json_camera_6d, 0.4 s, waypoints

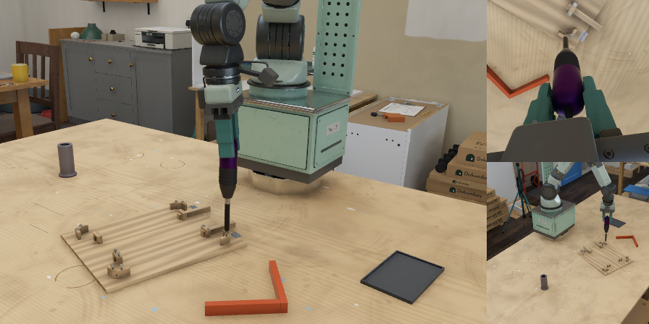R -26 -27 921, 8 95 31, 19 -32 93, 34. Camera 485, 2 -95 -33
{"arm": {"position": [-0.026, -0.027, 0.921], "rotation": [-0.978, 0.012, 0.208, 0.194, -0.322, 0.927], "gripper": 0.034}}

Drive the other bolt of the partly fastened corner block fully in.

{"arm": {"position": [-0.027, -0.028, 0.920], "rotation": [-0.978, 0.012, 0.209, 0.194, -0.322, 0.927], "gripper": 0.000}}
